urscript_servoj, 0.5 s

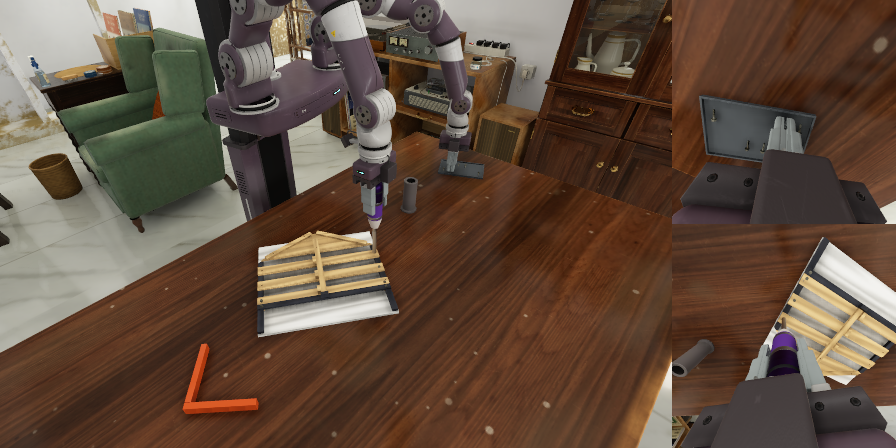R joints 9 31 28 95 1 25 -1, 450 -247 938, 2 0 -100, -15 -99 -1, 35. L joints 11 58 33 67 3 21 -93, 481 264 781, 1 -2 -100, -98 -20 -1, 2. Torso joints 776. Base. Camera 753 -846 1423, -44 64 -63, 84 53 -5
servoj([0.1551, 0.5391, 0.4812, 1.6584, 0.0126, 0.4398, -0.0183]) # right
rq_move(161) # right
servoj([0.1877, 1.0164, 0.5740, 1.1769, 0.0591, 0.3710, -1.6173]) # left
rq_move(250) # left
set_torso([0.776])
set_base([0.000, 0.000, 0.0000])

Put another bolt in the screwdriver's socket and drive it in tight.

servoj([0.1536, 0.5546, 0.4844, 1.6485, 0.0131, 0.4324, -0.0174]) # right
rq_move(255) # right
servoj([0.1892, 0.9032, 0.5779, 1.2523, 0.0585, 0.4082, -1.6172]) # left
rq_move(255) # left
